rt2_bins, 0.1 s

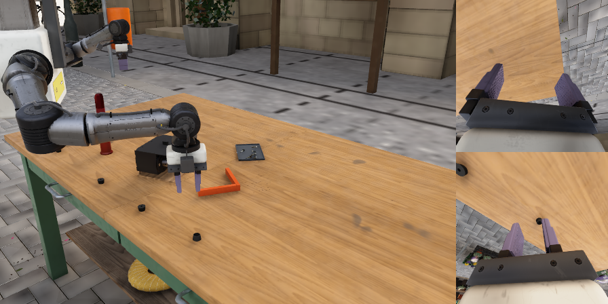R 470 -638 883, 0 1 -100, 100 -9 0, 36. L 313 455 994, 0 0 -100, 0 100 0, 94. Base. Camera 371 -1562 1363, 20 90 -39, 97 -22 -2

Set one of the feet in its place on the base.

0 129 116 117 128 128 120 158 128 128 128 128 128 128 0 128 128 128
